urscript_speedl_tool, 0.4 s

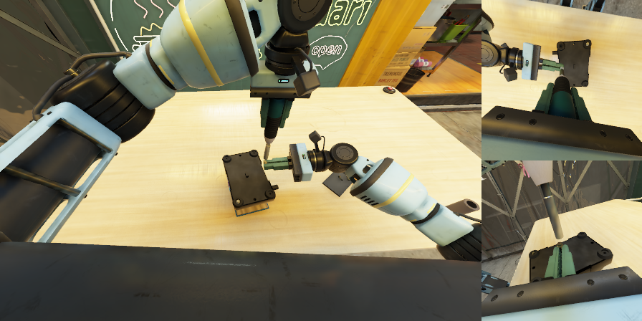R 83 408 293, -98 20 4, 4 0 100, 4. L 74 242 297, 1 100 0, -100 0 4, 31. Base. Camera 577, 0 80 60, 100 0 0

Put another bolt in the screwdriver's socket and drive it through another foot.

speedl(in_tool([-0.001, 0.000, 0.001, 0.00, 0.00, 0.00]), a=5) # right
rq_move(255) # right
speedl(in_tool([0.004, 0.000, 0.007, 0.00, 0.00, 0.00]), a=5) # left
rq_move(255) # left
set_base([0.000, 0.000, 0.000])
